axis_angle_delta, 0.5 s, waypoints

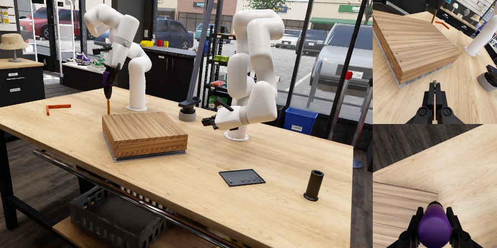R 450 -167 270, 36 -15 -92, -40 -92 -1, 36. L 321 282 142, 9 -92 -38, -87 -25 41, 2. Camera 1324 738 522, -82 -46 -34, -51 85 9

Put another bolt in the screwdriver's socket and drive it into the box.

right position: -0.1 -0.2 -0.7; rotation: -0.79 0.61 0.09 0.2; gripper: 0.1
left position: -1.6 -5.4 0.7; rotation: -0.48 -0.85 -0.21 28.1; gripper: 0.0
